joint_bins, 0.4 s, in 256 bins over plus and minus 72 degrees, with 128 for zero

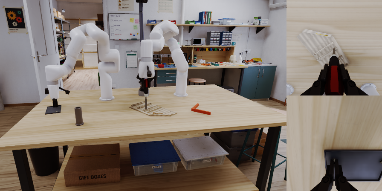R joints 1 25 -65 142 44 33 158, 202 -702 788, 0 -2 -100, 98 19 0, 3. L joints -69 -28 107 108 29 66 28, 406 -58 961, 1 0 -100, 0 -100 0, 28. Camera 1562 -283 1245, -94 17 -30, 17 98 0

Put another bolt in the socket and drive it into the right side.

128 128 128 128 128 128 128 0 127 128 129 128 128 128 128 0
